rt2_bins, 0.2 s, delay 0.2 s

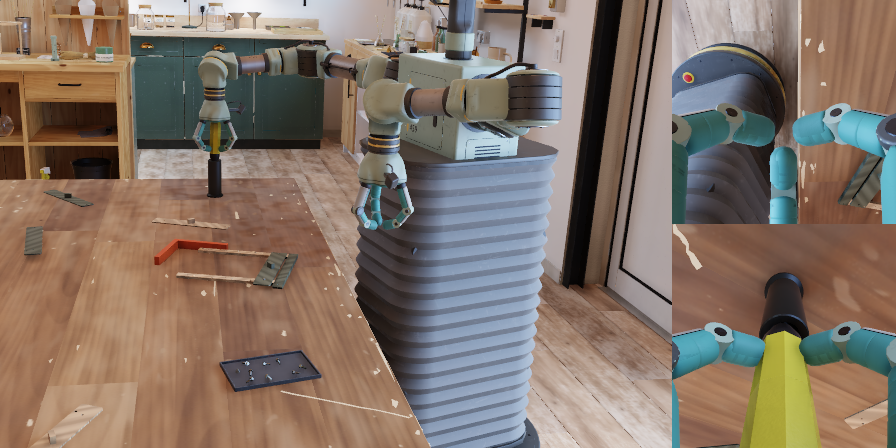R 414 -630 134, 1 0 -100, 26 96 1, 25, tips 0 -21 132, 18 9 132, -17 10 132. L 368 289 176, 0 0 -100, 97 22 0, 14, tips 0 15 133, 13 -8 133, -13 -8 133. Base. Camera 1088 1594 644, -41 -86 -30, -91 42 4

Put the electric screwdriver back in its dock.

0 128 128 125 128 128 128 238 128 128 128 128 128 128 128 127 128 128 128 128 128 128 128 229 128 128 128 128 128 128 128 128 128 128 128 128
